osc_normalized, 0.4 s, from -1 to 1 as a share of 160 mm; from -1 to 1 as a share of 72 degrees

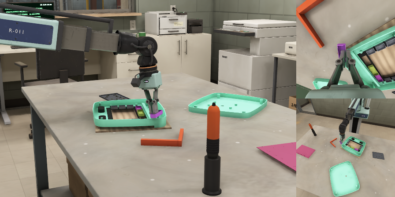R 671 -79 76, 10 -7 -99, -62 77 -12, 0. Base. Camera 60 -1424 473, 39 89 -23, 91 -40 -1

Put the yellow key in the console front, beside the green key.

[-0.030, 0.464, 0.033, -0.047, 0.014, 0.327, 1.00, 0.000, 0.000, 0.000]
